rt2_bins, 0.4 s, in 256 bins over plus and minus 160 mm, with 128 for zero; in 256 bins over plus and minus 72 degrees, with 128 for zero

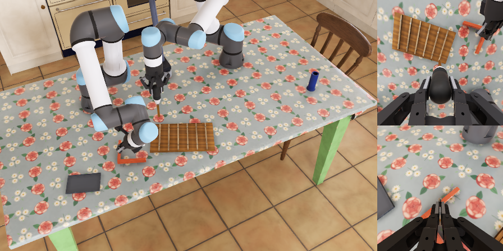R 475 -395 838, -57 -34 -75, -50 87 -1, 2. L 393 -177 1034, 3 -1 -100, -12 -99 1, 36. Camera 1603 -564 2151, -62 28 -73, 42 91 -1

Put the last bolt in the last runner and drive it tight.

0 117 156 130 118 147 76 245 128 128 128 128 128 128 174
